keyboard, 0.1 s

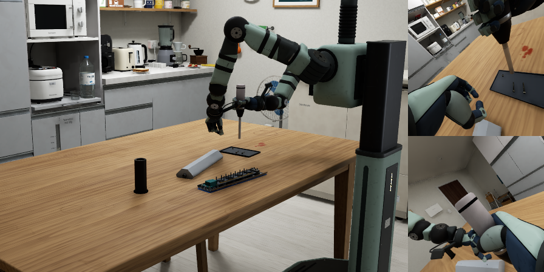R 138 346 2093, -37 -2 -93, -93 -3 37, 0, tips 12 42 99, 18 42 102, 4 30 97, -10 37 99. L 68 474 2065, 28 95 13, 42 0 -91, 2, tips 14 -29 91, 15 -50 92, 5 -37 62, -9 -34 56. Base. Camera 1326, 0 23 97, 100 -1 0

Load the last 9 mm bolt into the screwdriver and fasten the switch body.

R> d2 r2 w1 i1 q1 L> d1 r2 w3 e2
